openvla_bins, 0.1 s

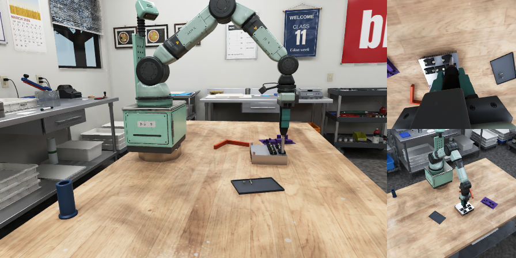R 358 -22 1009, 2 97 22, -16 22 -96, 33. Camera 372, -2 -98 -22

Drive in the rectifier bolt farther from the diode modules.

128 128 128 128 128 128 0
